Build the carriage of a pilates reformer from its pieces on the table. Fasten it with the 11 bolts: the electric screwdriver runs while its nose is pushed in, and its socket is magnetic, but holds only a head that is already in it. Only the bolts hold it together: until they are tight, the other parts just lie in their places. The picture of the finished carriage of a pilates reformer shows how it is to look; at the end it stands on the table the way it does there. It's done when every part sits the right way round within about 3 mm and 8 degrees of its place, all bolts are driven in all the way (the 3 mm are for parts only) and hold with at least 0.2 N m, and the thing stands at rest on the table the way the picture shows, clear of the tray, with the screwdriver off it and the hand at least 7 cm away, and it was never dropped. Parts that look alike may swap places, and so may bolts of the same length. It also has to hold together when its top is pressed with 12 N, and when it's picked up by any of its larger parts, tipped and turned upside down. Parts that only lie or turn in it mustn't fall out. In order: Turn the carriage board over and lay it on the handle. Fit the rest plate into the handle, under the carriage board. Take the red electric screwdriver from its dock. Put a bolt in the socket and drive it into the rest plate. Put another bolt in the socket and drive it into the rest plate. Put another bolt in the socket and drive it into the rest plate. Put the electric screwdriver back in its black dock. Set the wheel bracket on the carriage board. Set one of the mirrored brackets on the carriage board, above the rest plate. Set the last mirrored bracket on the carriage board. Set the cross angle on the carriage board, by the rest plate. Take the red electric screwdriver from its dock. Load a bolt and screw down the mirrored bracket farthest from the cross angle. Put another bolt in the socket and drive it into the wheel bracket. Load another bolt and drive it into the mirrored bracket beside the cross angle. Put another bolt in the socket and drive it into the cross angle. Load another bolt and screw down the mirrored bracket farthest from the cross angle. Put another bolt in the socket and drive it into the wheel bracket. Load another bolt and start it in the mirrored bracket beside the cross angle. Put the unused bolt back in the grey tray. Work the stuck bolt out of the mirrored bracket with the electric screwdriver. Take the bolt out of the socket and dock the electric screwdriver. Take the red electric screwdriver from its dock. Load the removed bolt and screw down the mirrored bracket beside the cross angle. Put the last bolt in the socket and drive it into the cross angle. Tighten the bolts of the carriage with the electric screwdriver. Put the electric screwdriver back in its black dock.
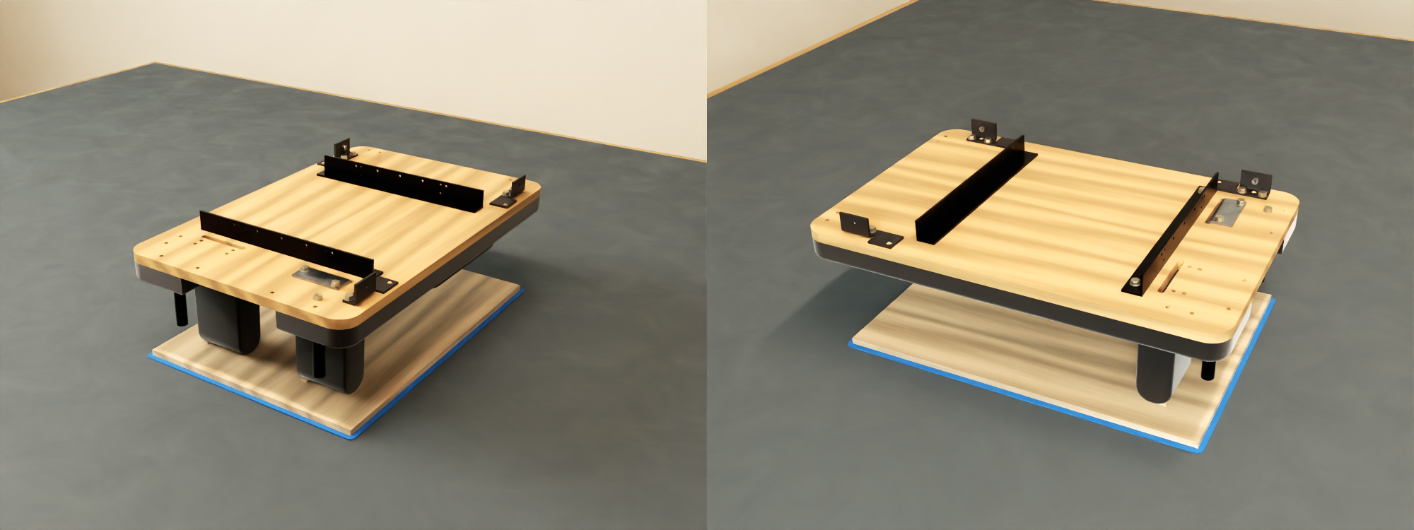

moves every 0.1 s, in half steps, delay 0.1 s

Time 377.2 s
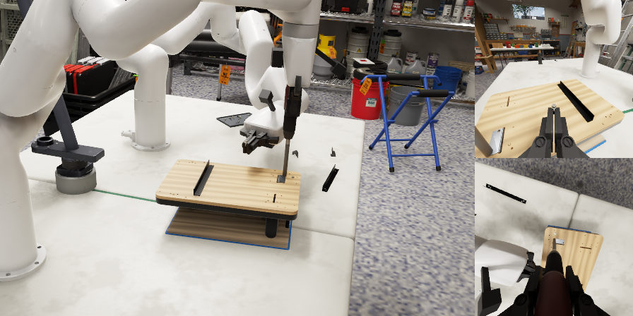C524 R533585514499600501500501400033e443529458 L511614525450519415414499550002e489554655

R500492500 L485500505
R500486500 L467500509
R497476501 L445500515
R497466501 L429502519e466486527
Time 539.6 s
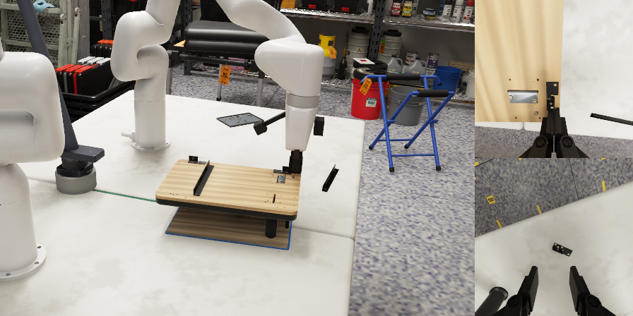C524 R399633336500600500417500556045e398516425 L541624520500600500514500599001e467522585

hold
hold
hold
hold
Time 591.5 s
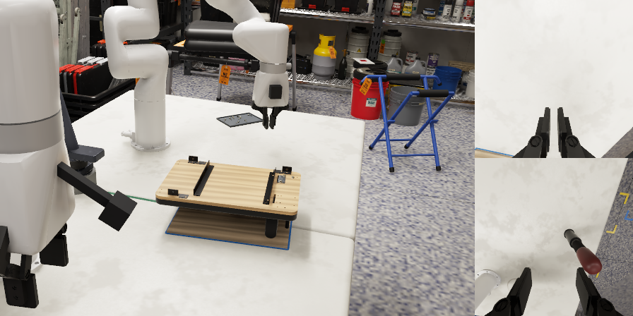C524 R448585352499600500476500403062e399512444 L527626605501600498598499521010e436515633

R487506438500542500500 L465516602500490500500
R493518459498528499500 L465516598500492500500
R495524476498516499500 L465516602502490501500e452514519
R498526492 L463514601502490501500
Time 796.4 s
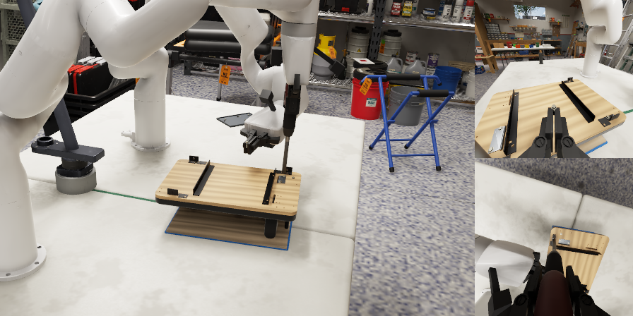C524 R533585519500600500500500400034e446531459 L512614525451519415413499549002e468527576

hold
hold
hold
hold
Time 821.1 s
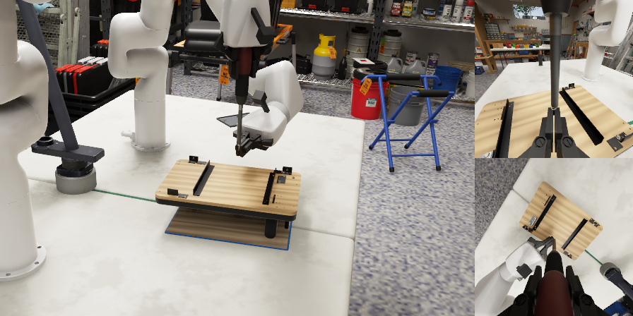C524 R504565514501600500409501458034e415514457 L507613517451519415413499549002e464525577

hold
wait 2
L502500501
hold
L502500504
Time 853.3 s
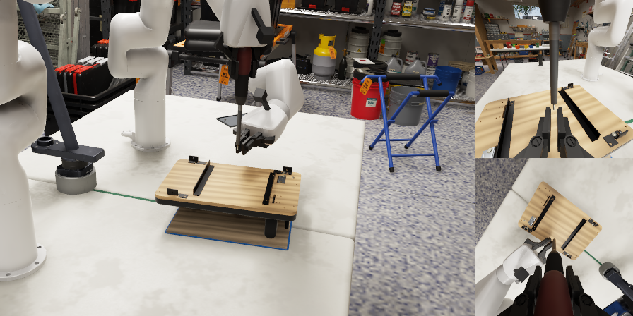C524 R504566514500600499409500458034e415514458 L509612521451519415413499549008e465525578

R509500500502490501500e511502493 L529496558507498495500
R519504499500476500500 L533498567514496492500
R529510502500460500500 L539504582523492488500e485480531
R535514506500446500500 L538512591532488484500
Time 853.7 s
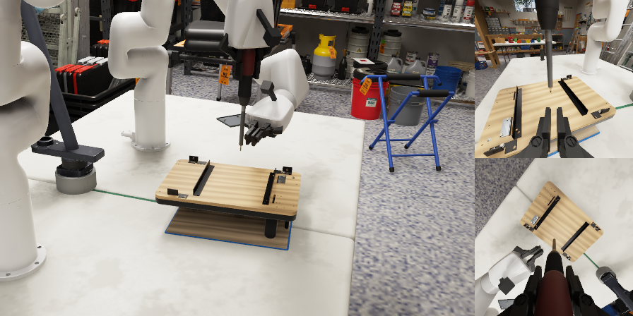C524 R508567514500600500418500443034e419515456 L515611535456530415411499546008e464522583

R544516507500434500500 L536516594539486481500
R551516508501424498500 L536520599544484479500e451462566
R552520506501422498500 L537524601549484479500
R547520506501426498500 L535522600550484480500
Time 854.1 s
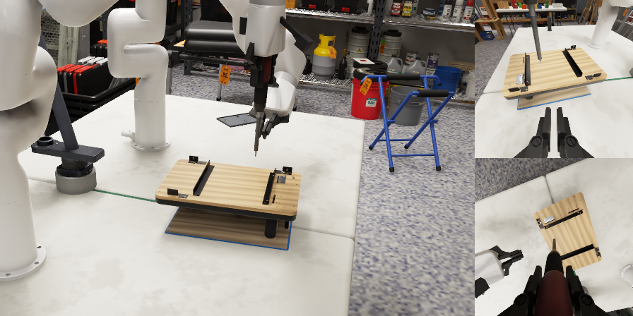C524 R518571515501600500457500410034e430520456 L522615555471559425407499536008e455515596

R543522506500434500500e550530494 L536522606551484483500
R535526504500446500500 L537524604551484483500
R524526502500464500500 L537522597553484484500
R513524505500480500500 L539518598553482484500
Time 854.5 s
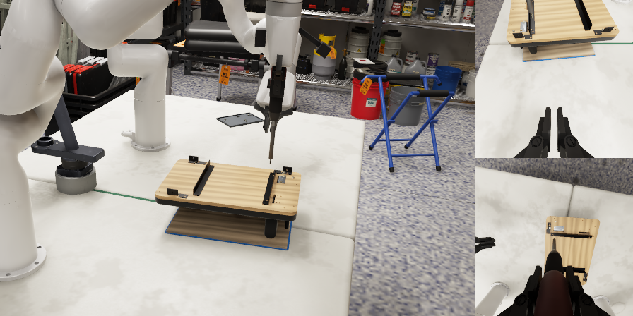C524 R526577516500600501497501400034e439525455 L530620580488587452402499522008e448513622

R504518505500490500500 L534518598549480487500
R502514501 L531518596544474491500
R503506499 L522516586539464497500
L511514573531452499500
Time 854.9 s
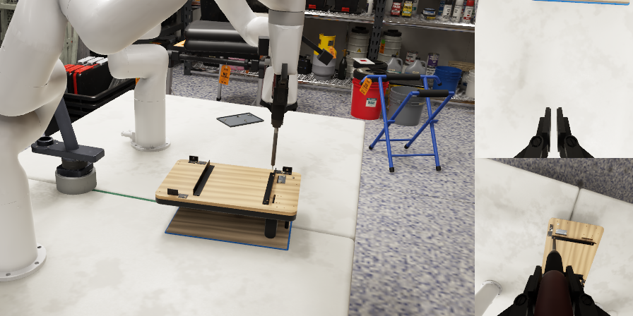C524 R526579516500600500500500400034e440526455 L535623598498597476400499504008e444512622

L499512566522440501500
L489512560517430503500
L486510557512426502500
L483512557510422503500
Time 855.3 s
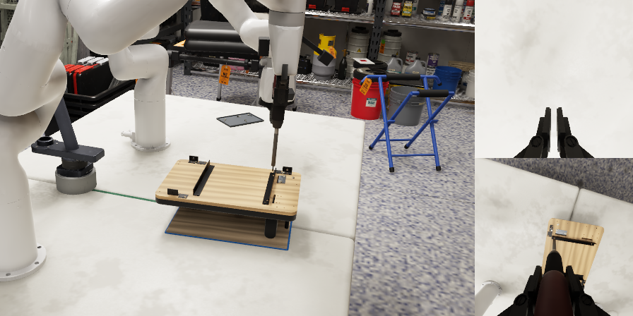C524 R526580516500600500500500400034e440526455 L533626613505599491414500450008e440512624

L484510556507422504500
L484508556506424506500
L484508556505424507500
L483508555505424507500
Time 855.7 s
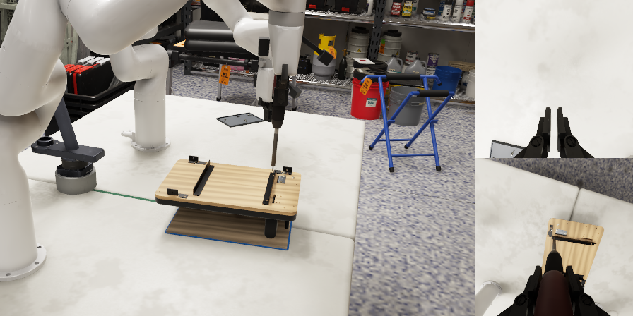C524 R526580516500600500500500400034e440526455 L530628623504600497448500415008e437512623

L482510556504422509500
L484508556502422508500
L485508554501422510500
L485506554501424510500
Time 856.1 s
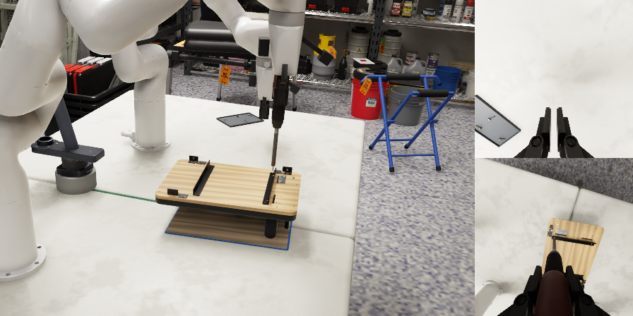C524 R526579516500600500500500400034e440526455 L526629634499600500503500400008e439512620

L485508554500424509500
L484508556498424508500
L484508556496424507500
L484506556496422507500
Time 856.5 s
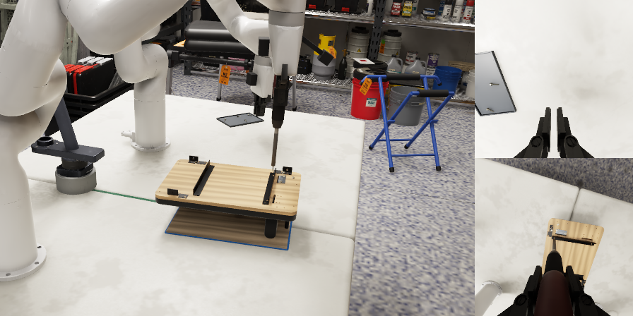C524 R526580516500600500500500400034e440526455 L522631647494600495562500421008e444512619

L483508555494422506500
L484508553494424506500
L483508555493422505500
L483510550491424504500
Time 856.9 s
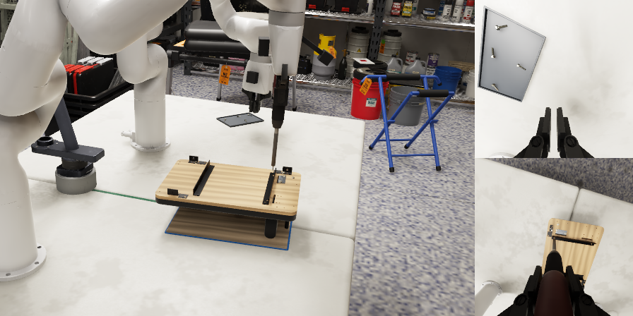C524 R526580516500600500500500400034e440526455 L519633657494599487592500461008e449512618

L484510553492426502500
L486512552493428501500
L489516547494436499500e535508495
L487524539496446500500
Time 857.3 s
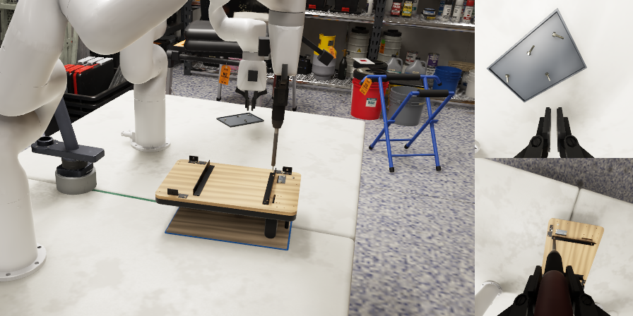C524 R526580516500600500500500400034e440526455 L516636668503598480599501517008e456514618

L492526526496462500500
L495528518498476499500
L501524507500490500500
L499520502500496500500
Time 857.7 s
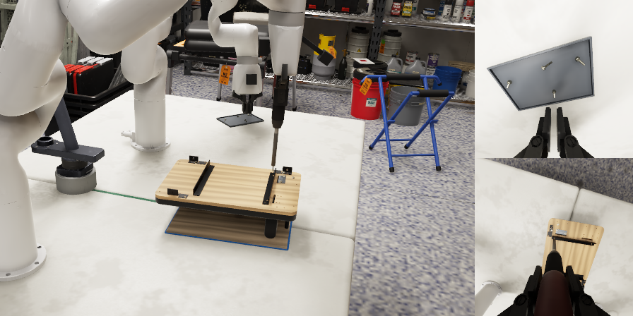C524 R526579516500600500500500400034e440526455 L515641672506598479595501532008e464516617

L500510500
hold
hold
hold
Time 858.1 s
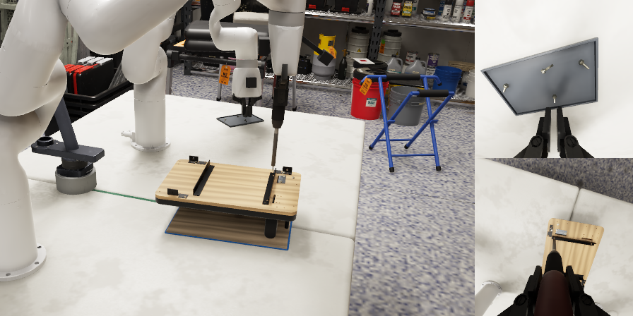C524 R526580516500600500500500400034e440526455 L515642672506598479594501533008e465517617

hold
hold
hold
hold
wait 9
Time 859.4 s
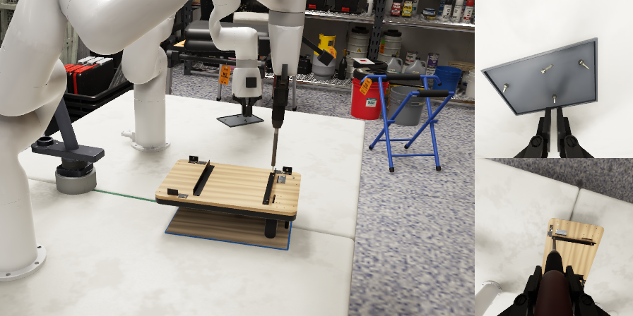C524 R526580516500600500500500400034e440526455 L515642672506598479595501533008e465517617

hold
hold
hold
hold
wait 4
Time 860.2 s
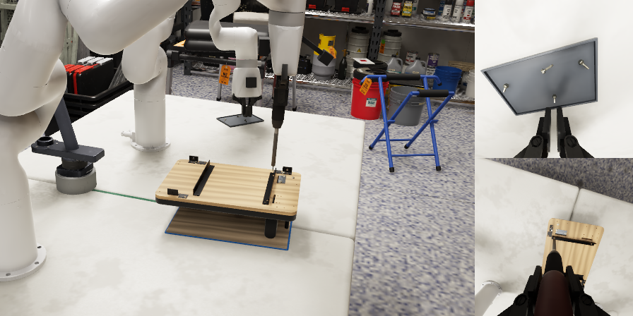C524 R526580516500600500500500400034e440526455 L515642672506598479595501533008e465517617

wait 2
R498500499
R498504499
R498506499
R500506500
R500506500
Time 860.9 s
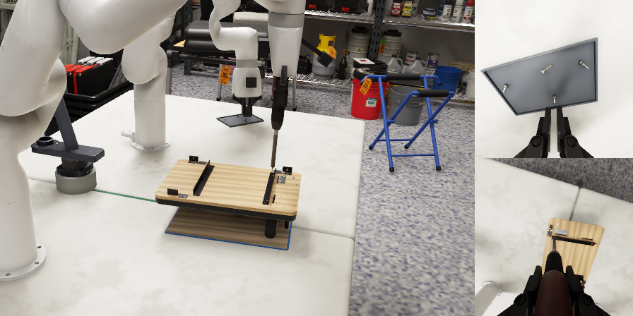C524 R526581516500600500500500400034e440526454 L515642672506598479595501533008e465517617

R502506501
R500508500
R500508500
R498510499
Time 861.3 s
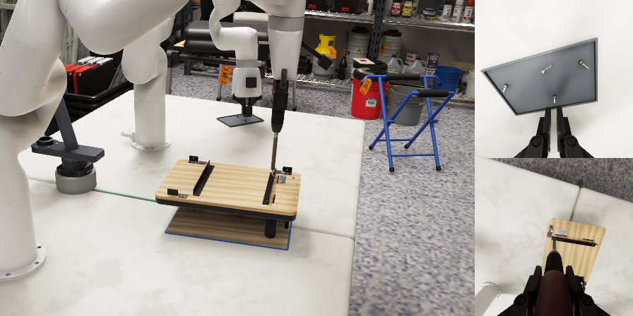C524 R526583516500600500500500400034e440526454 L515642672506598479595501533008e465517617

R500508500
R502504501
R500500500
hold
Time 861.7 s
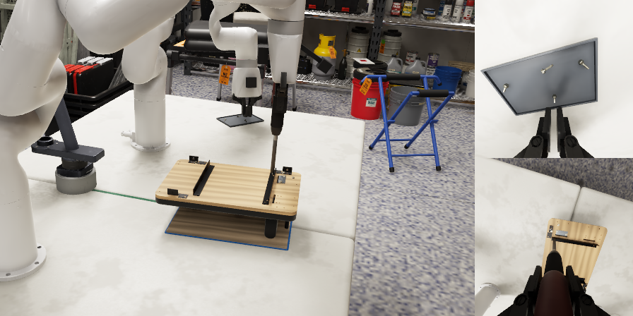C524 R526584516500600501500501400034e440526454 L515642672506598479595501533008e465517617

hold
R500498500
hold
hold
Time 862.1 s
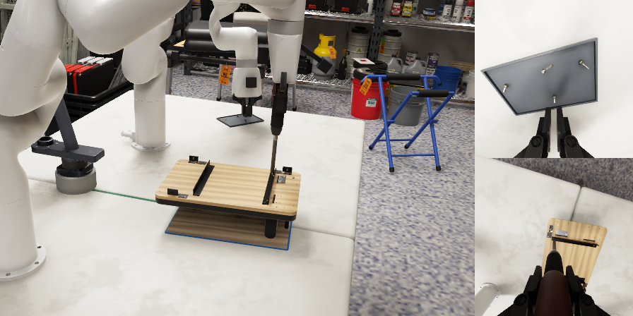C524 R526584516500600501500501400034e440526454 L515642672506598479595501533008e465517617

hold
hold
hold
hold
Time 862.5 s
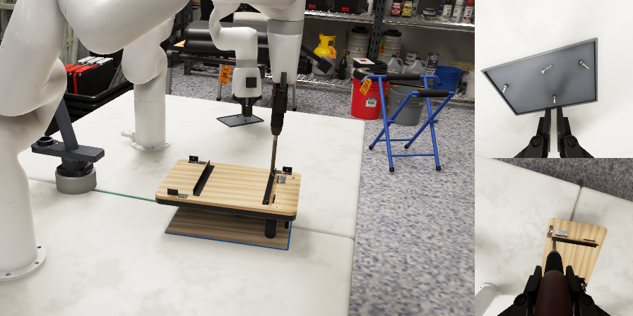C524 R526584516500600501500501400034e440526454 L515642672506598479595501533008e465517617

hold
hold
hold
hold
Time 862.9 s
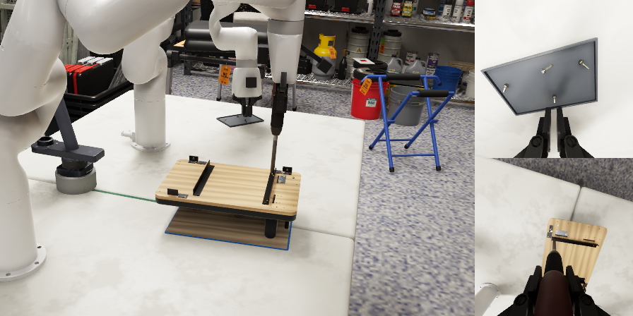C524 R526584516500600501500501400034e440526454 L515642672506598479595501533008e465517617

hold
hold
hold
hold
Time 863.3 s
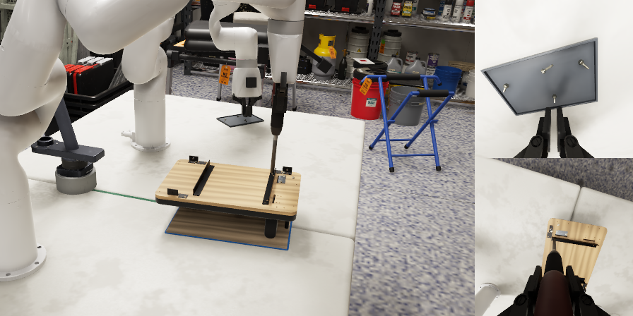C524 R526584516500600501500501400034e440526454 L515642672506598479595501533008e465517617

hold
hold
hold
hold
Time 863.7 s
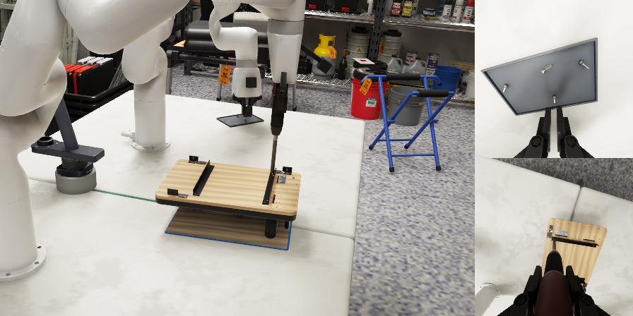C524 R526584516500600501500501400034e440526454 L515642672506598479595501533008e465517617

hold
hold
hold
hold
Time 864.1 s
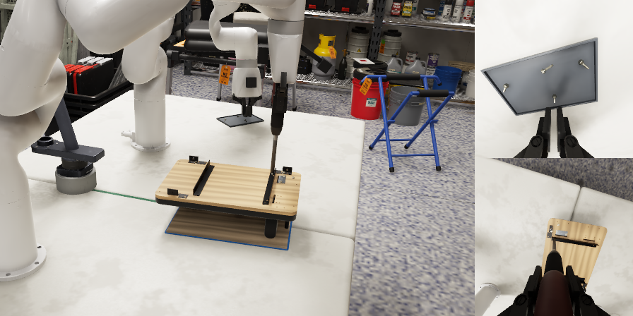C524 R526584516500600501500501400034e440526454 L515642672506598479595501533008e465517617

hold
hold
hold
hold
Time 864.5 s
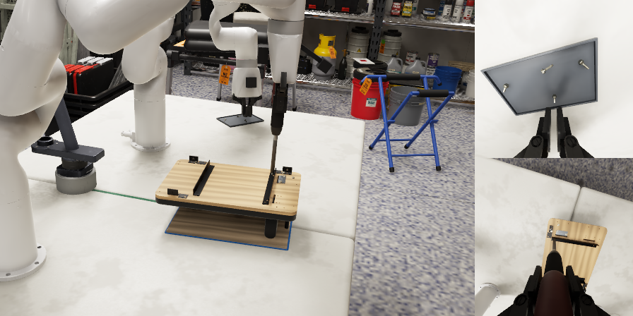C524 R526584516500600501500501400034e440526454 L515642672506598479595501533008e465517617

hold
hold
hold
hold
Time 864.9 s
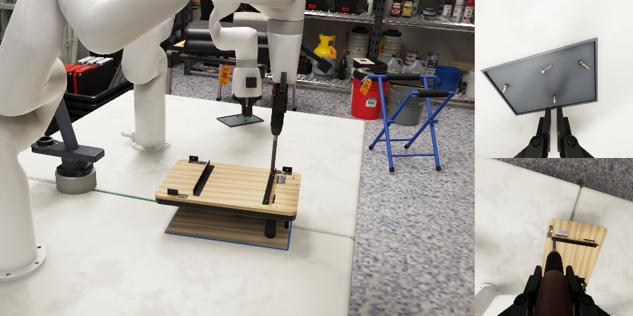C524 R526584516500600501500501400034e440526454 L515642672506598479595501533008e465517617

hold
hold
hold
hold
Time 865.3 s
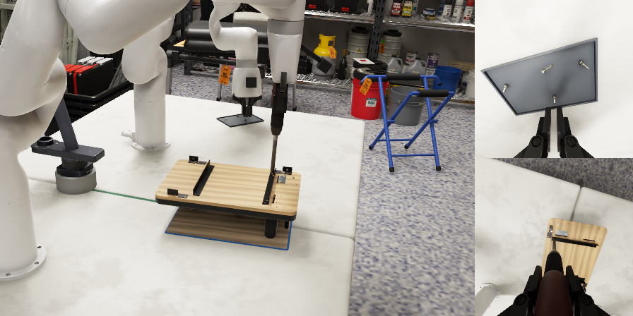C524 R526584516500600501500501400034e440526454 L515642672506598479595501533008e465517617

hold
hold
hold
hold
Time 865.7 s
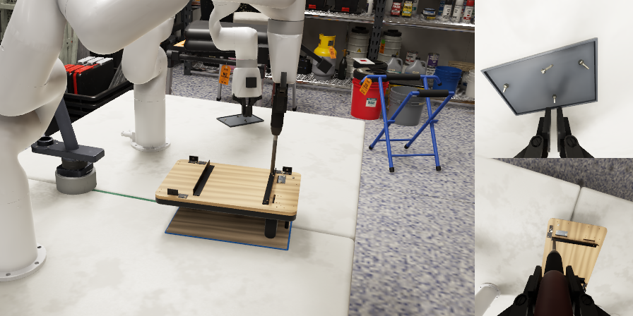C524 R526584516500600501500501400034e440526454 L515642672506598479595501533008e465517617

hold
hold
hold
hold
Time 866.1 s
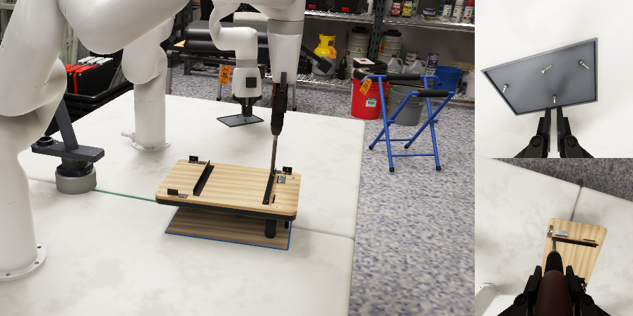C524 R526584516500600501500501400034e440526454 L515642672506598479595501533008e465517617

hold
hold
hold
hold
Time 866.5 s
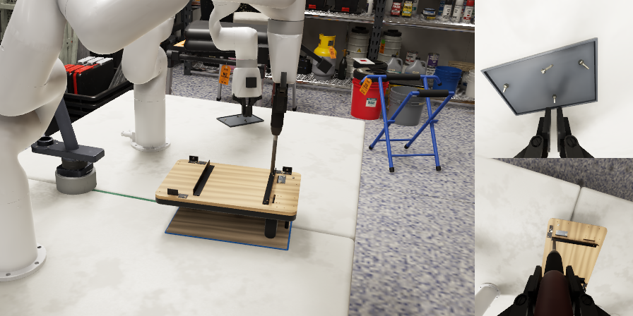C524 R526584516500600501500501400034e440526454 L515642672506598479595501533008e465517617

hold
hold
hold
hold
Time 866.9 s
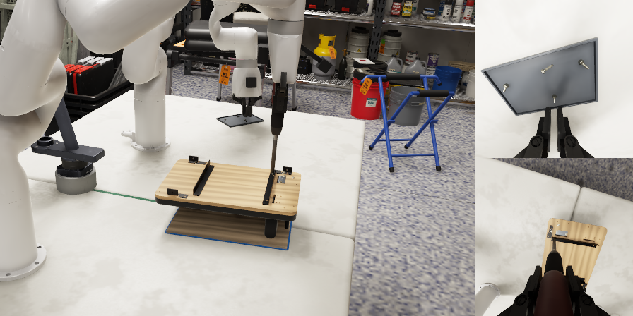C524 R526584516500600501500501400034e440526454 L515642672506598479595501533008e465517617

hold
hold
hold
hold
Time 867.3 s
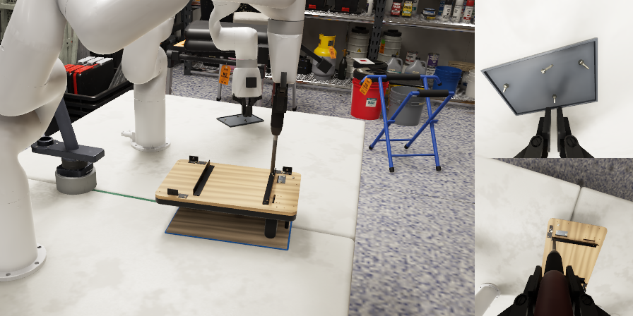C524 R526584516500600501500501400034e440526454 L515642672506598479595501533008e465517617

hold
hold
R500500500 L500504500
R500502500 L500510500
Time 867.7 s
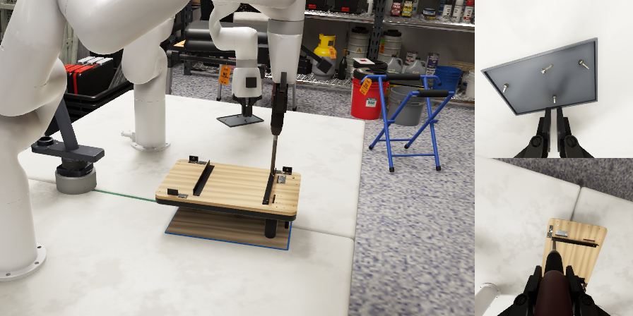C524 R526584516500600501500501400034e440526454 L515643672506598479595501533008e465517617

R499504502 L500514500
R499508502 L499518502
R499510502 L500518500
R500512500 L501516498500502500500
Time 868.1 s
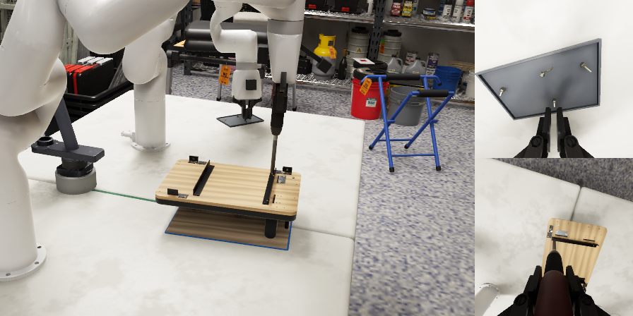C524 R526584517500600500500500400034e440526454 L515646671506598479595501533008e469518617

R500512500 L500512500
R499514497 L498510499
R498514499 L498506499
hold
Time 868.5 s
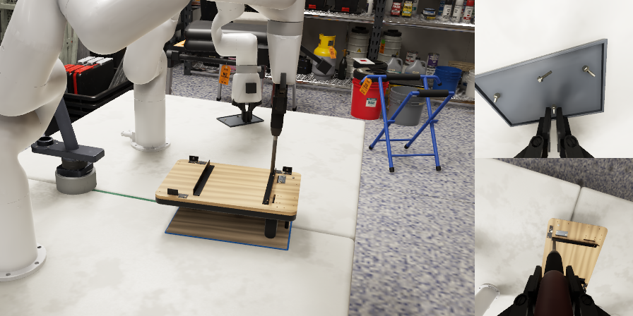C524 R526585516501600500500500400034e439526454 L515647672506598479595501532008e470519617

R500514500500500500500 L498506499
L498506499500500500495
hold
hold
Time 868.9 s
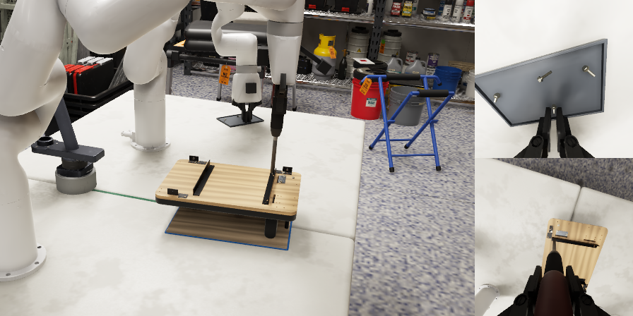C524 R526585517501600500500500400034e440526454 L515647672507598479595500532003e470519617

L498500499
hold
L499506497
hold
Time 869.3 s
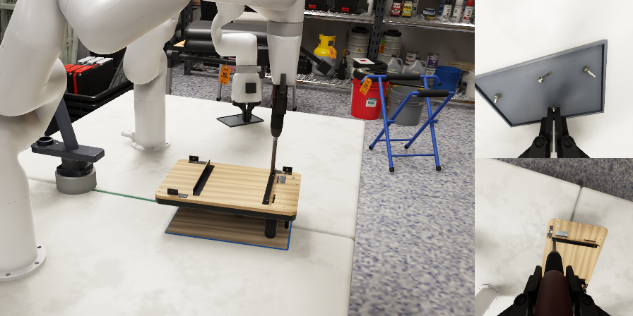C524 R526585517501600500500500400034e440526454 L515647672506598479595501532002e470519617

hold
hold
hold
hold
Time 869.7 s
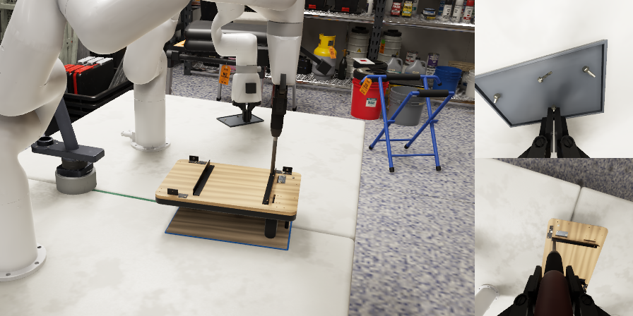C524 R526585517501600500500500400034e440526454 L515647672506598479595501532002e470519617

R499512497 L499502497
L499496497
L499486497
R498512499 L500476500
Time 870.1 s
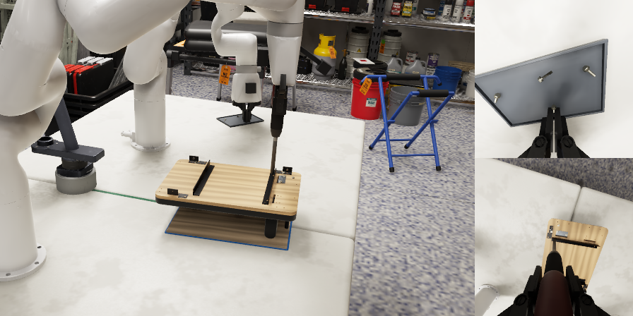C524 R526585516501600500500500400034e439526454 L515646671506598479595501532002e469518617

L502476501
L501484498
R501512498 L501490498
hold
